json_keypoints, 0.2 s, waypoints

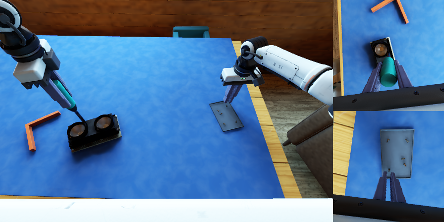R 586 -276 38, 0 0 -100, -9 100 0, 10. L 461 319 201, -1 0 -100, 97 24 -1, 33. Base. Head 0 56. Camera 141 0 605, 56 0 -83, 0 -100 0
{"right": {"points": [586.1, -275.9, 157.9, 587.1, -291.0, 37.9, 584.5, -261.0, 37.9]}, "left": {"points": [462.5, 319.3, 321.1, 487.2, 325.9, 200.9, 435.3, 313.1, 201.4]}, "base": [0.0, 0.0, 0.000], "head": [-0.002, 0.977]}

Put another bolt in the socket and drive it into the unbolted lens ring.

{"right": {"points": [586.3, -275.7, 157.9, 587.3, -290.8, 37.9, 584.7, -260.8, 37.9]}, "left": {"points": [461.2, 320.1, 318.1, 470.1, 322.9, 198.1, 450.3, 318.0, 198.2]}, "base": [0.0, 0.1, 0.000]}
